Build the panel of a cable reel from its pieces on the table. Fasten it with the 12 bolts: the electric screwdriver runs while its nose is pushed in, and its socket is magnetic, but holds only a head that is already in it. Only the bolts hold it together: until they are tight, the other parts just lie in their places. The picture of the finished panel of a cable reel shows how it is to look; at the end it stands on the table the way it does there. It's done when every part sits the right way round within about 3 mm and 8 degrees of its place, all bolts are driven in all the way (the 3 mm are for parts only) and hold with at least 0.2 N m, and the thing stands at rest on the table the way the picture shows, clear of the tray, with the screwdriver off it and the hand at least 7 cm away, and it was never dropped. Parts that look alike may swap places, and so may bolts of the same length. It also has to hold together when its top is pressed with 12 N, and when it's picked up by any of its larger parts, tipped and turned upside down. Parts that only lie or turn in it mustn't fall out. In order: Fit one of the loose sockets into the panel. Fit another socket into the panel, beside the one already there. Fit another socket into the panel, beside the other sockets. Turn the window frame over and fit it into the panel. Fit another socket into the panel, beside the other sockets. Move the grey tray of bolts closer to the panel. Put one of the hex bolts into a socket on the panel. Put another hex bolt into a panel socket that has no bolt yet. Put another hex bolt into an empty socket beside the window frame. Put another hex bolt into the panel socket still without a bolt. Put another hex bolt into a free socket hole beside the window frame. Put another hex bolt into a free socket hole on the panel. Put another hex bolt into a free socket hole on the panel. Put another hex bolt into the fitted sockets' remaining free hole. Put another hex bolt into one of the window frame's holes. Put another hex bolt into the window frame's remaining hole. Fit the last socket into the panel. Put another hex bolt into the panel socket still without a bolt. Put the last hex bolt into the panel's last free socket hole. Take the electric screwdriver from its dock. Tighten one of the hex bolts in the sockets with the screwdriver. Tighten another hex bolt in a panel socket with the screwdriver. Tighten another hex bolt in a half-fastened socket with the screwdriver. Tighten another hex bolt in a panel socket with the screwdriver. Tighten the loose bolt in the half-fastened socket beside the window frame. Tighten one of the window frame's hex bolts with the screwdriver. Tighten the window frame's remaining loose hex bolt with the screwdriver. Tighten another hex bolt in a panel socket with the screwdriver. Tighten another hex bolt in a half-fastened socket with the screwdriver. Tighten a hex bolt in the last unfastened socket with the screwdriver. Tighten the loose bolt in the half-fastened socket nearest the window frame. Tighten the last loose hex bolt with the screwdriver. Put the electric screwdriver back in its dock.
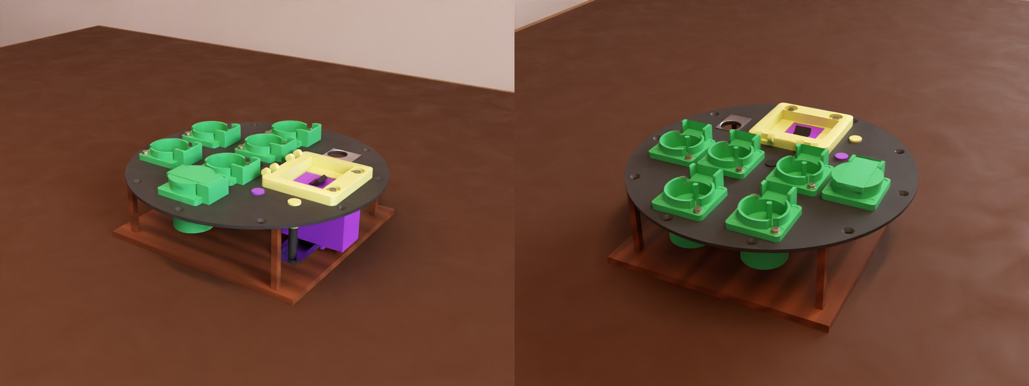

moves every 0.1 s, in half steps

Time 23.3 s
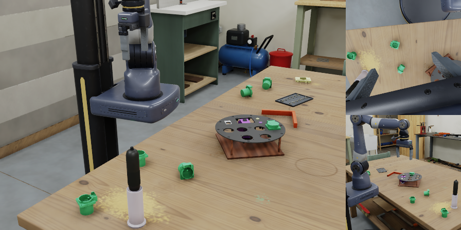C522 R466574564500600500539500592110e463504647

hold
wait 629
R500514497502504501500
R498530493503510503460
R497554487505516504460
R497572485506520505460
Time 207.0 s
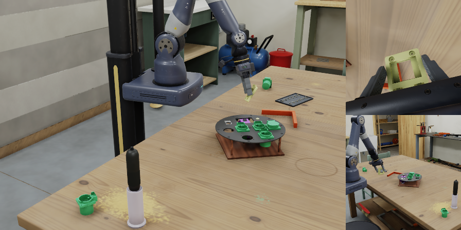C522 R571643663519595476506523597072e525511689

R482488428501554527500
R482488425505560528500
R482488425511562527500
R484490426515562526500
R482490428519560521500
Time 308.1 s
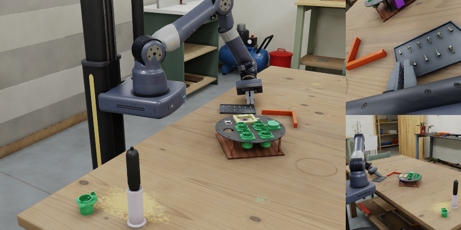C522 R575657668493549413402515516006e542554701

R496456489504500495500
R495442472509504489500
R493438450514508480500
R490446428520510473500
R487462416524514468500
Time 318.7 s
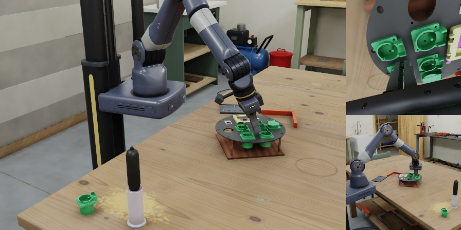C522 R563641567534594504488500599006e506529615

R499502502
hold
hold
hold
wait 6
R500498500500500500503
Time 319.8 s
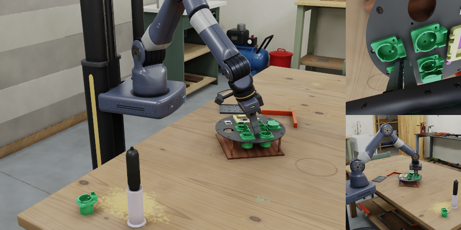C522 R563641567534594504488500599006e506529615

hold
R499500502
hold
hold
hold
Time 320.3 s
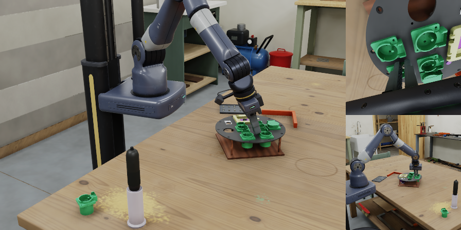C522 R563642567534594504488500599008e506529615

hold
hold
hold
hold
hold
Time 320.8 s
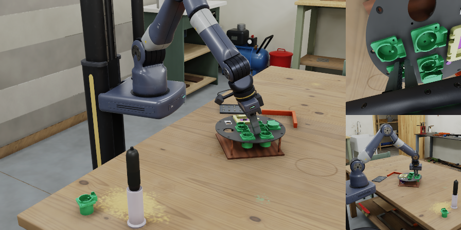C522 R563642567534594504488500599008e506529615

hold
hold
hold
hold
hold
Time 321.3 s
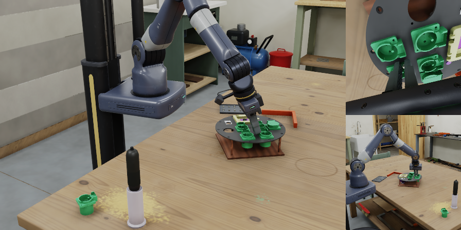C522 R563642567534594504488500599008e506529615

hold
hold
hold
hold
hold
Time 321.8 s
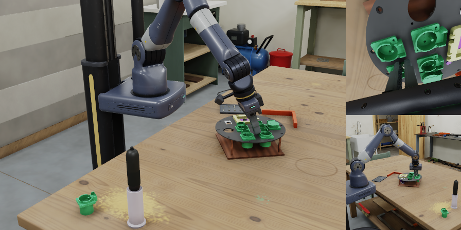C522 R563642567534594504488500599008e506529615

hold
hold
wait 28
R499488504
R499470507503502500500
R498460527513512503504
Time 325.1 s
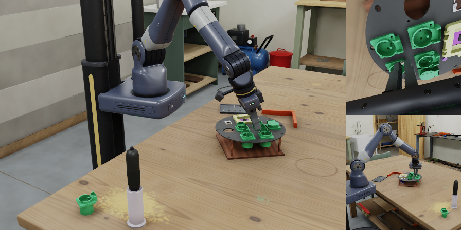C522 R563638568533594505490498599008e505527616

R496460557526528506500
R494470581538538511500
R492486590544542513500
R493496596547544516500
R493502596544544519500
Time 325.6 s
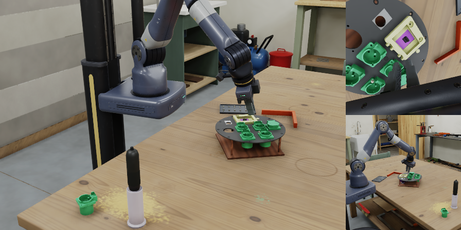C522 R561633591528592528529464589012e504523623

R493506599546544523500
R493506599545542525500
R494504597544542529500
R494504597542542530500
R493506596541540532500
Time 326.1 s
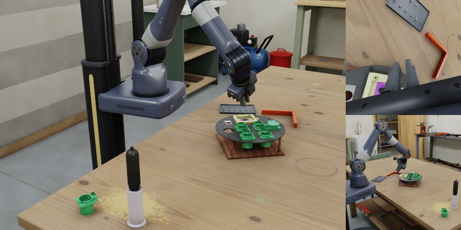C522 R560634618522582553570449549012e508522626

R493506599541538535500
R494504597542534538500
R494502600542534540500
R494506597540534542500
R493516596538532545500
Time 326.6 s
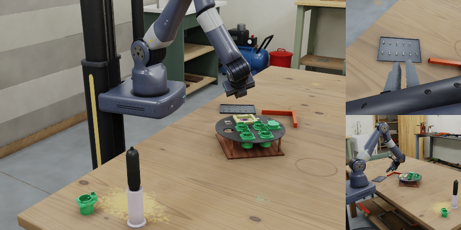C522 R558636644515564575596471506012e515525628

R492530587535526542500
R494548579532520537500
R496556557522516526500
R497558534511510517500
R496552517507504511500
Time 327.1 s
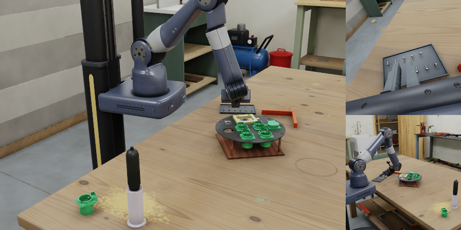C522 R558650660511551585599499487012e528538625

R498538506
R499522502
R500510500
hold
hold
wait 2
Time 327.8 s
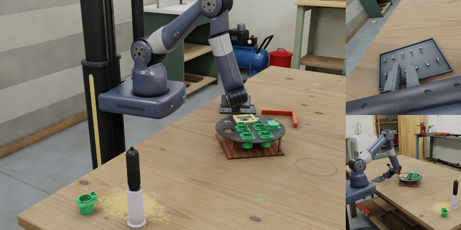C522 R558654661511550586599500487012e532544623

hold
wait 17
R497502500
R497504500
R499506502
R499508502
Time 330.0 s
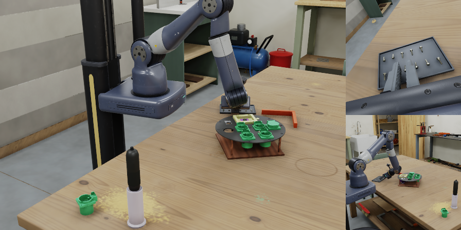C522 R558655661511550586599500487012e532544623

R497508500
R498506499
R500504500
R499504502
hold
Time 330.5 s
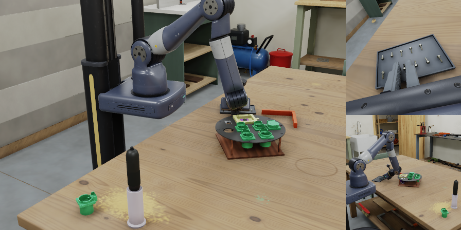C522 R558657661511550586599500487012e533546622

hold
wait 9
R498498499500500500496
hold
R500500500501500498497
R499500502
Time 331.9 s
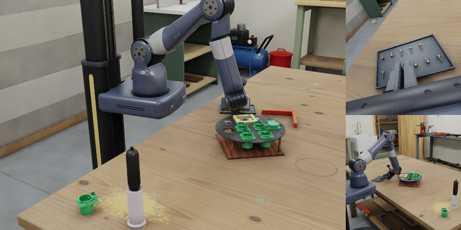C522 R558657661511550586599500487006e533546622

hold
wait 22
R500498500
R498484499
R497462497498500499500
R496440489494498495500
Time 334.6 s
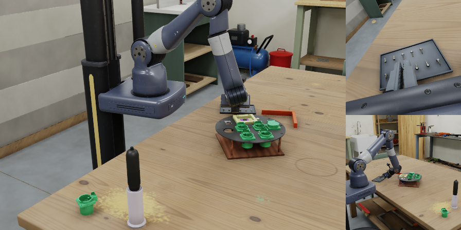C522 R557652660511550586599499488006e531543623

R495426475490494487500
R493428452484488476500
R491440430474482465500
R490458416468476460500
R489476407465470458500
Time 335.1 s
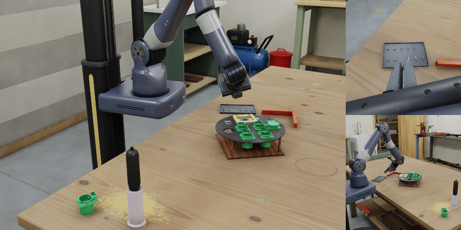C522 R555636643515565575595470507006e515526627

R489490402461468457500
R488496406461466459500
R489498404460464461500
R490498403460464464500
R489498402459462465500
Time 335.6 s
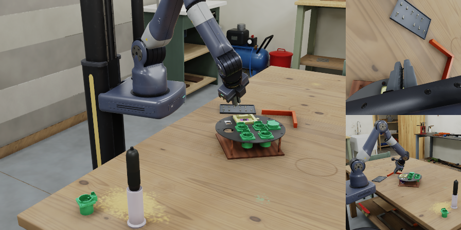C522 R552635616522582554569448550006e505522625

R489498404458460470500
R490498403456458471500
R490498403457458474500
R490498400456456478500
R490498403454456480500
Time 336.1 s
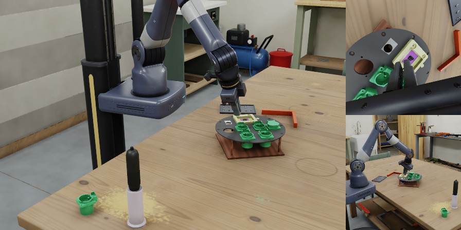C522 R550635590527592528528465589006e500521622

R489498407456458481500
R489500410458458485500
R490504421461462491500
R493506434467468493500
R495510454475478495500
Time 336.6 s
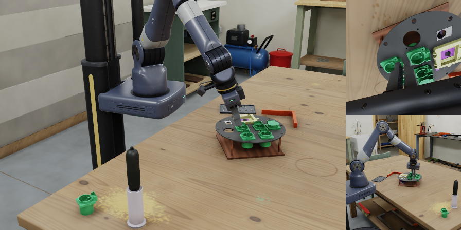C522 R548636568532595506492497600006e497522618

R496512471484488497500
R497508485491494498500
hold
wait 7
R500500500
hold
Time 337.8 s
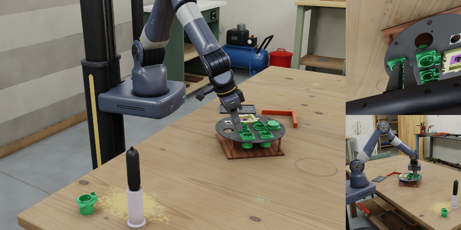C522 R547637565533594502488502599006e497523617

hold
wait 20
R499504502500498500500
R499508502500496500500
R500510500
R500508500
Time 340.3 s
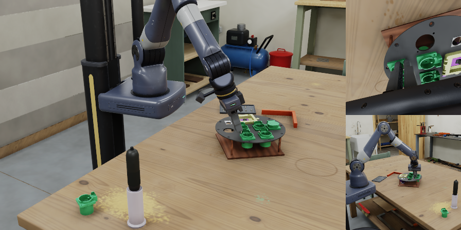C522 R547639565533594503486502599006e498524616

R499508502
R499506502
R499504502
R500504500
hold
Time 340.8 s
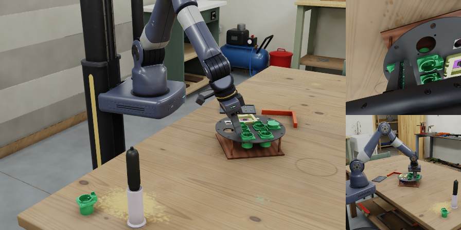C522 R547641565533594503486502599006e498525615

hold
R499502502
hold
hold
R499500502
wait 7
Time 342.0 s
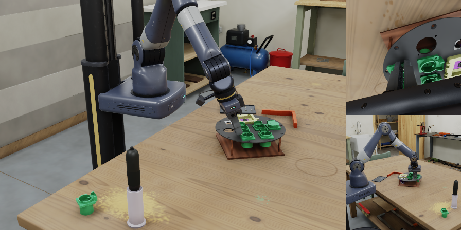C522 R547642565533594503486502599006e499525615

R499498502500500500504
hold
R500498500
hold
hold
